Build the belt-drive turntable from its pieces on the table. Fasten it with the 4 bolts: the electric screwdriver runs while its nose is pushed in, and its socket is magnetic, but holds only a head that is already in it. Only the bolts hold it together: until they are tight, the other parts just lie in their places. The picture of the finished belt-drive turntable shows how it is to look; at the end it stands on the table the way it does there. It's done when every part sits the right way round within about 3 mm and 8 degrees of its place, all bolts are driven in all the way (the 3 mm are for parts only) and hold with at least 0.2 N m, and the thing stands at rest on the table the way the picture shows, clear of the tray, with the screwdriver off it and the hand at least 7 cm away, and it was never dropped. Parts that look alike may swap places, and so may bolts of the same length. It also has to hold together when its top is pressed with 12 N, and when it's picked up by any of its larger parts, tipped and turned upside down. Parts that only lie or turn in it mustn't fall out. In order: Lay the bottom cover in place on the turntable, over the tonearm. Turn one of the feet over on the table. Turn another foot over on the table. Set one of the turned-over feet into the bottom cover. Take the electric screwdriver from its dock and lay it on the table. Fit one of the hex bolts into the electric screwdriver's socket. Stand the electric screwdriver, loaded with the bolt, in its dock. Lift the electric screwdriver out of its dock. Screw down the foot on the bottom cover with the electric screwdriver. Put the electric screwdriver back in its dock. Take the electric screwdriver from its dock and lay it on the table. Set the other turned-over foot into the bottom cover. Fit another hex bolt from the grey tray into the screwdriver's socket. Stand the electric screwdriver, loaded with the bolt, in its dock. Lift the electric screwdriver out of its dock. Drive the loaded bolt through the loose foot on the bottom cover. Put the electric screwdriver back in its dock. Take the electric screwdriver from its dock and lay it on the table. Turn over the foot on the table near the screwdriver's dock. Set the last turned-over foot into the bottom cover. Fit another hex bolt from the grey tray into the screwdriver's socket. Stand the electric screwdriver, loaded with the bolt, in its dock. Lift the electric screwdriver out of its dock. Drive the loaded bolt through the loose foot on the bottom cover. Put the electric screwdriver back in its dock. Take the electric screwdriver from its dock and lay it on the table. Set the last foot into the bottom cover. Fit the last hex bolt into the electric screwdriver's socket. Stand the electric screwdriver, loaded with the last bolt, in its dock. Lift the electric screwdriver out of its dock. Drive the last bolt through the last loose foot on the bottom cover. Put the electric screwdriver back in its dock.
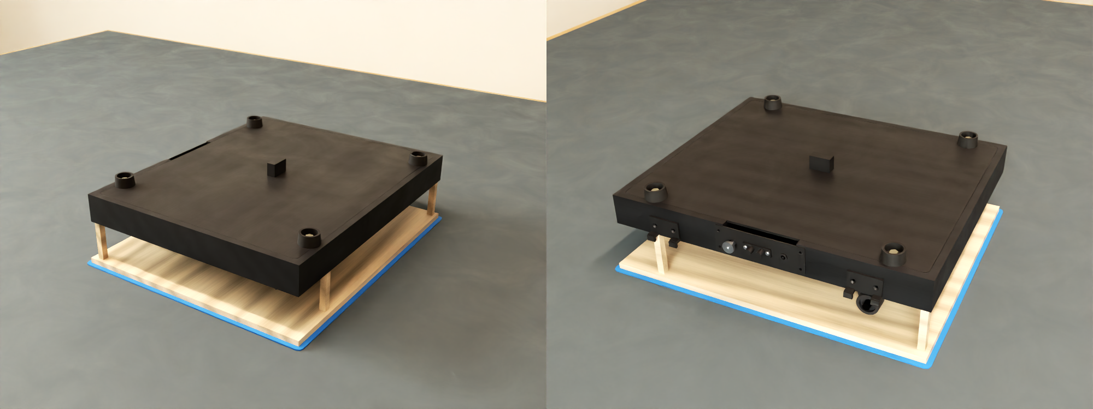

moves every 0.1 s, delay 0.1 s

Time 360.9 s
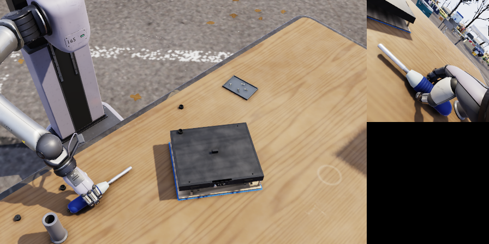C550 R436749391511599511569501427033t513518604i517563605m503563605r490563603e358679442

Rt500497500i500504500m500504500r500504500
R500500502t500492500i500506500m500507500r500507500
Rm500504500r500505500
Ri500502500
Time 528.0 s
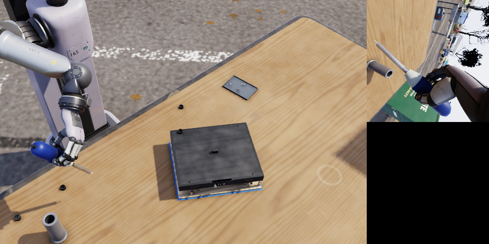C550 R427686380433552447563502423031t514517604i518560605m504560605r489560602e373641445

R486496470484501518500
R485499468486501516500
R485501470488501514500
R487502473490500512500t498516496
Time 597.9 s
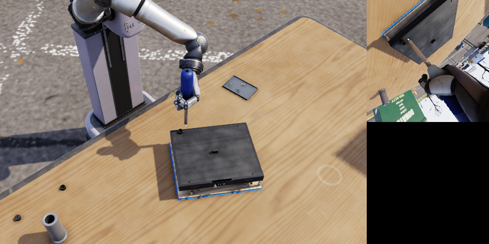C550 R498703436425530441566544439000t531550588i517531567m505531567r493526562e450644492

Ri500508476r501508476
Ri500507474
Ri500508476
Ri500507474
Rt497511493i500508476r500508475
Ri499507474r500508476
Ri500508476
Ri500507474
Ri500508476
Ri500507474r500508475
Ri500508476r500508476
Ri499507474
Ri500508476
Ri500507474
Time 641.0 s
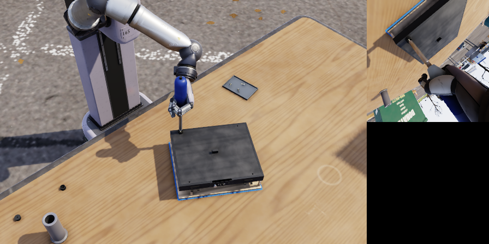C550 R493708433425530441566544439000t532550588i517530567m504530566r492526562e446648490

R499500501i500508475
R499500500i500508476
Ri500508475r501508476
R500498500i500508476
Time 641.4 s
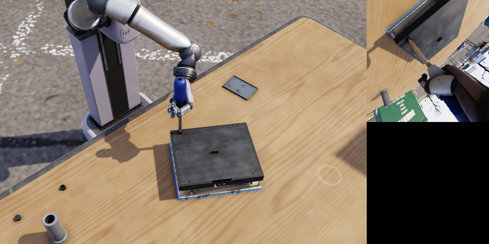C550 R493708433425530441566544439000t532550588i517530567m504530566r492526562e446648490

R501498501i500508475
R502498502i500508476
R502498503i500508475
R501498504i500508476
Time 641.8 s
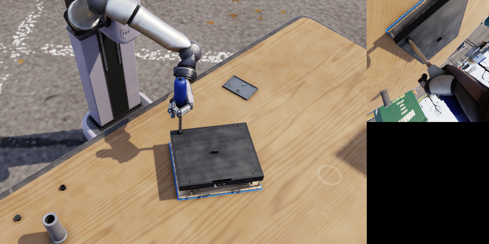C550 R493708432425530441566544439000t532550588i517530567m504530566r493526562e446648490

R500498504i500508475
R498498504i500508476
R497498502i500508475
R497498501i500508476
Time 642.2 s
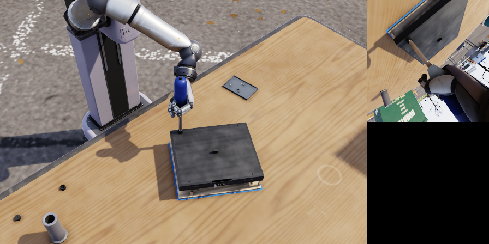C550 R493708433425530441566544439000t532550588i517530567m504530566r493526562e446648490

R498498499i500508475
R499498499i500508476
R501498499i500508475
R502498500i500508476
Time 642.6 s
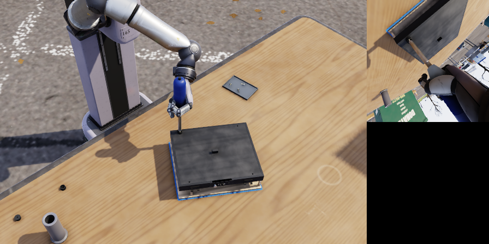C550 R493708433425530441566544439000t532550588i517530567m504530566r493526562e445648490

R503498501i500508475
R503498503i500508476
R502498505i500508475
R500498505i500508476r500508476
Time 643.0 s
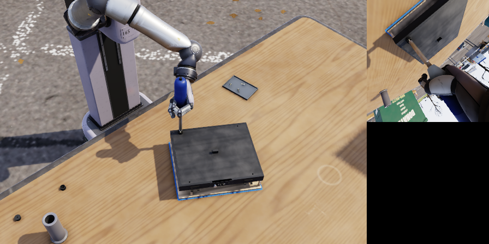C550 R493708433425530441566544439000t532550588i517530567m504530566r493526562e446648490

R498498504i500508475
R496498503i500508476
R497498501i500508475
R499498500i500508476
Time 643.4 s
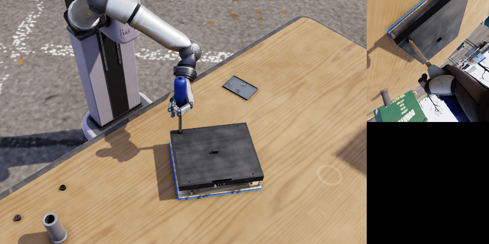C550 R493708433425530441566544439000t532550588i517530567m504530566r492526562e446648490

Ri500508475
R501499500i500508476m502505475
Ri500508475
Ri500508476
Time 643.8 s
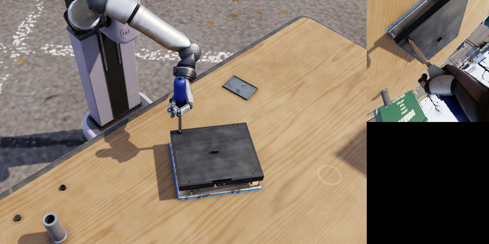C550 R493708433425530441566544439000t532550588i517530567m505530566r492526562e446648490

Ri500508475
Ri500508476
Ri500508475m501506475
Ri500508476
Ri500508475
Ri500508476
Ri500508475
Ri500508476
Ri499508475
Ri500508476
Ri500508475
Ri500508476
Ri500508475m500506475
Ri500508476
Ri500508475
Ri500508476
Ri500508475
Ri500508476m501506475
Ri500508475r501509476
Ri500508476
Ri500508475
Ri500508476
Ri500508475
Ri500508476m502506475
Ri500508475
Ri500508476
Ri500508475
Ri500508476
Ri500508475
Ri500508476
Ri500508475
Ri500508476m501506475
R500499502i500508475
R500500502i500508476
R500501502i500508475
Ri500508476e499504498
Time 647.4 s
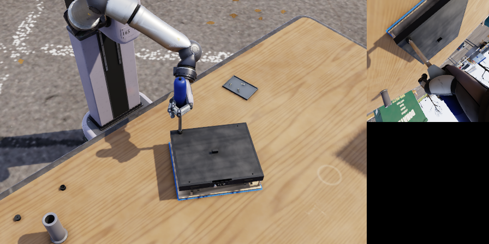C550 R493708433425530441566544439000t532550588i517530567m505530566r493526562e446648490

Ri500508475r500508476
Ri500508476
Ri500508475
Ri500508476
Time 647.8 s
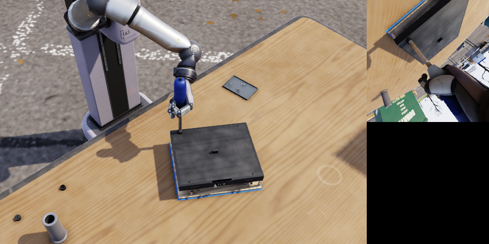C550 R493709433425530441566544439000t533550587i517530567m505530566r493526562e446649490

Ri500508475
Ri500508476
Ri500508475
Ri500508476
Ri500508475
Ri500508476
Ri500508475
Ri500508476
Ri500508475
Ri500508476m500506475
Ri500508475
Ri500508476
Ri500508475
Ri500508476m501506475
Ri500508475
Ri500508476
Ri500508475
Ri500508476
Ri500508475m502506475
Ri500508476
Ri500508475
Ri500508476
Ri500508475r501509476
Ri500508476
Ri500508475
Ri500508476
Ri500508475
Ri500508476m501506475
Rt497511493i500508475
Ri500508476
Ri500508475
Rt496511494i500508476
Ri500508475
Ri500508476
Ri500508475
Ri500508476
Ri500508475
Ri500508476
Ri500508475
Ri500508476
Ri500508475r500508476
Ri500508476
Ri500508475
Ri500508476
Ri500508475
Ri500508476
Ri500508475
Ri500508476
Ri500508475
Ri500508476
Ri500508475m500506475
Ri501508476
Ri500508475
Ri500508476
Ri500508475
Ri500508476m501506476
Ri500508475
Ri500508476
Ri500508475
Ri500508476
Ri500508475m502506476
Ri500508476
Ri500508475
Rt496512493i500508476
Ri500508475m501506475
Ri500508476
Ri500508475
Ri500508476
Ri500508475
Ri500508476
Ri500508475r501509476
Ri500508476
Ri500508475
Ri500508476
Ri500508475
Ri500508476
Ri500508475
Ri500508476
Ri500508475
Ri500508476
Ri500508475
Ri500508476
Ri500508475
Ri500508476
Rt495512494i499508475r500509476
Ri500508476
Rt495511494i500508475
Rt496511494i500508476
Rt496513493i500508475
Rt496511494i500508476
Ri500508475
Ri500508476
Rt496513492i500508475m500506475
Rt496511494i500508476
Ri500508475
Ri500508476
Rt496513493i500508475
Rt496511494i500508476m501506476
Ri500508475
Ri500508476
Rt497513492i500508475
Rt496512493i500508476m502506476
Ri500508475
Rt496511494i500508476
Ri500508475
Ri500508476
Ri500508475
Rt496513492i500508476
Rt496511493i500508475
Ri500508476
Ri500508475
Rt496511495i500508476
Rt497512494i500508475m501506475
Rt496511494i500508476
Ri500508475
Ri500508476
Rt496512493i500508475
Rt496511494i500508476
Ri500508475
Ri500508476
Rt496512493i500508475
Rt496511494i500508476
Ri500508475
Rt496512493i500508476
Rt496511494i500508475
Ri500508476
Ri500508475
Rt496512493i500508476
Rt496511494i500508475
Ri500508476
Rt496512493i500508475
Rt496511494i500508476
Ri500508475m500506475
Rt497512493i500508476
Rt496511494i500508475
Ri500508476
Rt496512493i500508475
Ri500508476m501506476
Ri500508475
Rt496511494i500508476
Ri500508475
Rt496512493i500508476m502506476
Rt496511494i500508475
Ri500508476
Ri500508475
Ri500508476
Rt496512493i500508475
Rt496511494i500508476
Ri500508475
Ri500508476
Ri500508475
Rt496512493i500508476
Rt496511494i500508475m501506475
Ri500508476
Ri500508475
Rt496512493i500508476
Rt496511494i500508475
Ri500508476
Rt496512493i500508475
Rt496511494i500508476
Ri500508475
Ri500508476
Rt496512493i500508475
Rt496511494i500508476
Ri500508475
Ri500508476
Rt496512493i500508475
Rt496511494i500508476
Ri500508475
Rt496512493i500508476
Rt496511494i500508475
Ri500508476
R500500501i500508475
R499501501t496512493i500508476
R499502501t496511494i500508475
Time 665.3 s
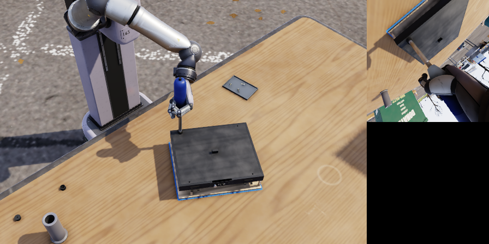C550 R493709433425530441566544439000t533551588i517530567m505529566r492526562e446649489

R499503501i500508476
R499504500t496512493i500508475m500506475
R499504500t496511494i500508476
R499504499i500508475
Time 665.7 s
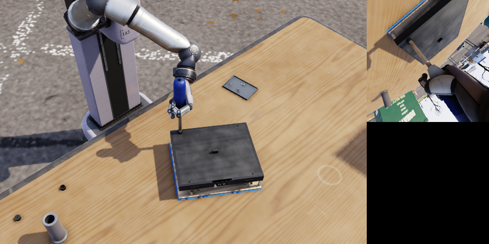C550 R493709433426531441566543439000t533551588i517530567m504529566r492526562e445649489

R500504500t496512493i500508476
Rt496511494i500508475
R501503502i500508476m501506476
R500503502i500508475
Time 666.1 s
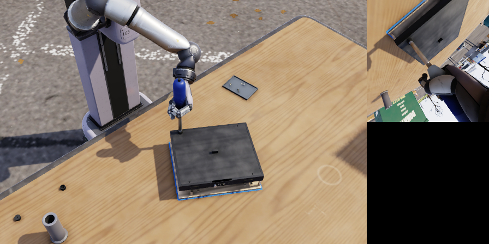C550 R493710433426532441567543439000t533551588i517530567m504529566r492526562e445649489

R499503502i500508476
Rt496512493i500508475m502506476
R498503500t496511494i500508476
R499503499i500508475
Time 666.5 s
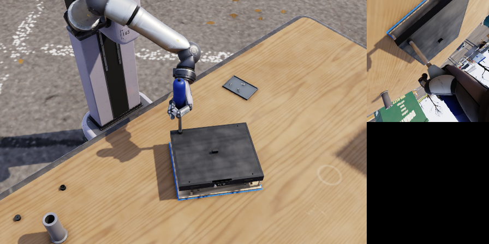C550 R493710433426531441567543439000t533551588i517530567m504529566r492526562e445649489

Ri500508476r501509476
R500502500i500508475
Ri500508476
R500502501t496512493i500508475
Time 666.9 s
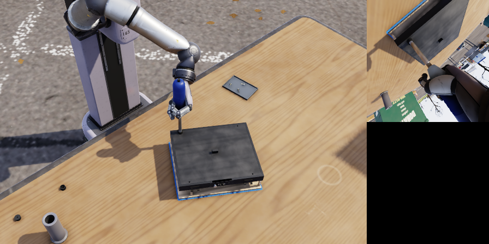C550 R492710433426532441567543439000t533550588i517530567m505529566r493526562e445649489

Rt496511494i500508476
Ri500508475
Ri500508476
Ri500508475
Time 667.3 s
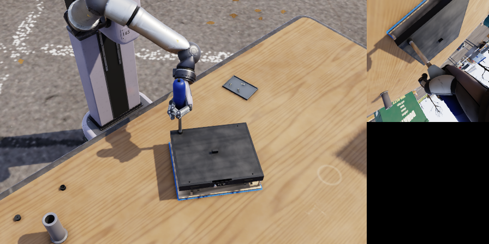C550 R493710433426532441567543439000t533551588i517530567m505529566r493526562e445649489

Rt496512493i500508476
Rt496511494i500508475
Ri500508476
Rt496512493i500508475
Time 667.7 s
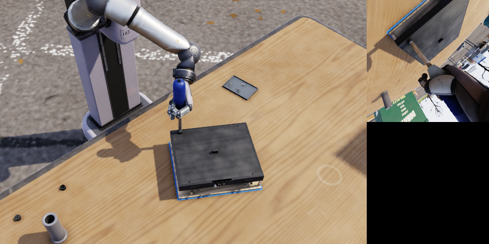C550 R493710433426531441567543439000t533551588i517530567m505529566r493526562e445649489

Rt496511494i500508476
Ri500508475
Rt496512493i500508476r500509476
Rt496511494i500508475
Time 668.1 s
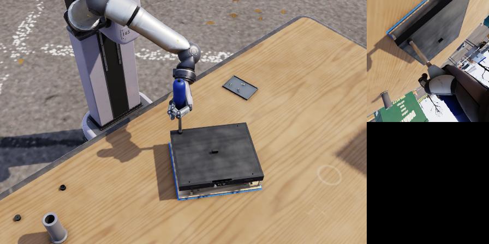C550 R493710433426531441567543439000t533551588i517530567m505529566r493526562e445649489

Ri500508476
Rt496512493i500508475
Rt496511494i500508476
Ri500508475
Rt496512493i500508476
Rt496511494i500508475
Ri500508476
Rt496512493i500508475
Rt496511494i500508476
Ri500508475
Rt496512493i500508476
Rt496511494i500508475
Ri500508476
Rt496512493i500508475
Rt496511494i500508476
Ri500508475
Rt496512493i500508476
Rt496511494i500508475m501506475
Ri500508476r501509476
Rt496512493i500508475
Rt496511494i500508476
Ri500508475
R499503500t496512493i500508476
R499504500t496511494i500508475
Ri500508476
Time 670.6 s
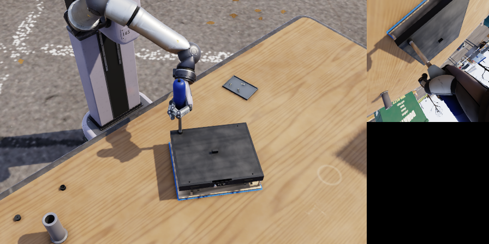C550 R493710433426531441567543439000t533551587i517530567m504529566r493526562e445649489

R499505500t496512493i500508475
R499505500t496511494i500508476
R499506500i500508475
Ri500508476
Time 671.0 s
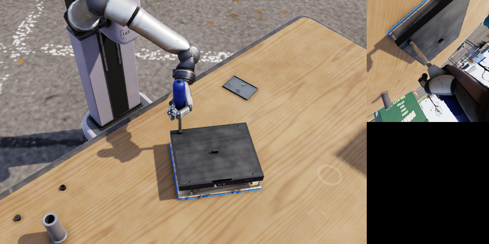C550 R492711433426532441567543439000t533551588i517530567m504529566r493526562e446649489

R499506500i500508475
Rt496513493i500508476r500509476
R498506500t496511494i500508475
Ri500508476
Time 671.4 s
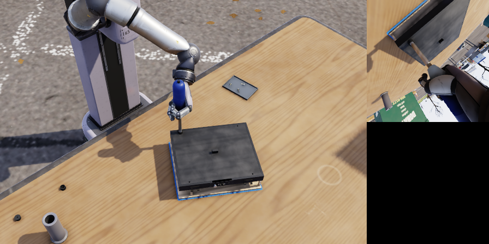C550 R492711433426532441567543439000t533550588i517530567m504529566r492526562e446649489

R499506500i500508475
R499507500i500508476
Rt496513493i500508475
Rt495512494i500508476
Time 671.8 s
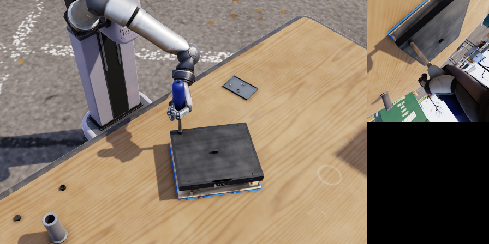C550 R492711433426533441567543439000t533550588i517530567m504529566r492526562e445649489

Ri500508475
Rt496513492i500508476
Rt496512493i500508475
Ri500508476r501509476
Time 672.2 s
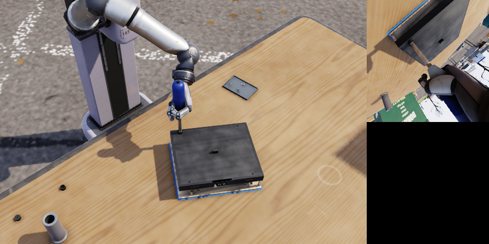C550 R492711433426533441567542439000t532550588i516530567m504529566r492526562e445649489

Rt496513492i500508475
Rt496512493i500508476
Ri500508475
Ri500508476
